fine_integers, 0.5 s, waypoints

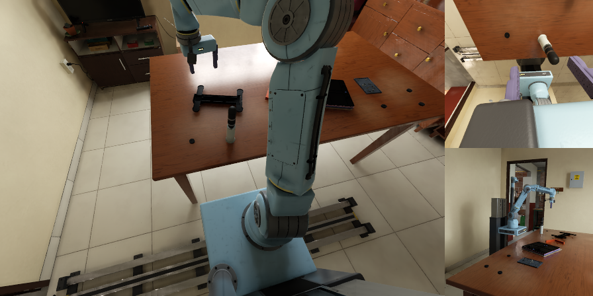R 542 136 339, 0 0 -100, 15 -99 0, 72. Base. Camera 7 168 669, 52 -13 -84, -24 -97 0
54244,13551,33914,-31298,-2408,24,7199,0,0,0

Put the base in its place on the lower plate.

60542,8761,23560,-29240,-11516,172,7199,-2,-27,0
